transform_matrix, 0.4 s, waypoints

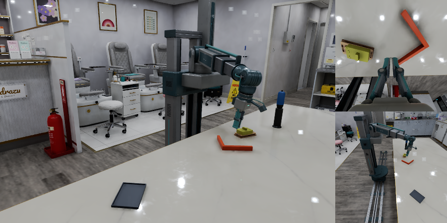R 540 -347 87, -19 -1 -98, 3 -100 1, 6. Base. Camera 1037 -1268 425, -70 66 -27, 69 73 0
matrix: 0.982 0.032 -0.185 0.540 0.030 -0.999 -0.014 -0.347 -0.186 0.008 -0.983 0.087; gripper: 0.006
base: 0.000 0.000 0.000

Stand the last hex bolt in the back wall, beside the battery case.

matrix: 0.956 -0.293 -0.015 0.528 -0.293 -0.956 0.005 -0.195 -0.016 -0.001 -1.000 0.080; gripper: 0.000
